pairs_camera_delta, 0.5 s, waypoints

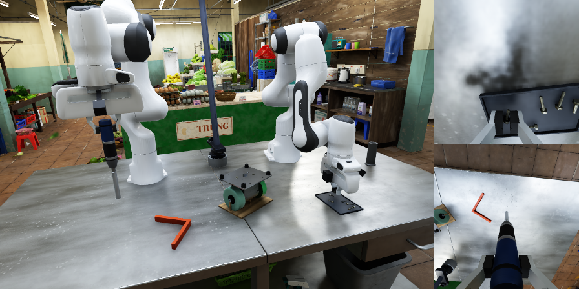R -287 -44 708, 5 95 31, -94 15 -31, 31. L 458 175 1052, 4 95 30, 14 30 -94, 8. Camera 541, -5 -95 -31

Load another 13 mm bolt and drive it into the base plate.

R: position x=+0 y=-1 z=+0 grip=-31 | L: position x=-13 y=+11 z=-27 rotation rx=-0.1 ry=+0.0 rz=-0.1 grip=-8
